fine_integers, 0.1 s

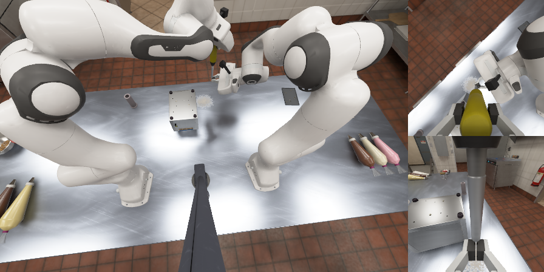R 524 -131 218, 24 93 -27, 97 -25 0, 2. L 529 -122 425, 32 -33 -89, -71 -70 0, 32. Camera -102 -6 889, 39 -4 -92, -11 -99 0
52386,-13097,21781,-16191,-12497,-12290,158,52886,-12153,42532,26665,-11099,6469,3234

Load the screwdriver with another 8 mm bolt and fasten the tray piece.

52388,-13095,21777,-16151,-12485,-12315,0,52883,-12146,42230,26664,-11113,6477,0
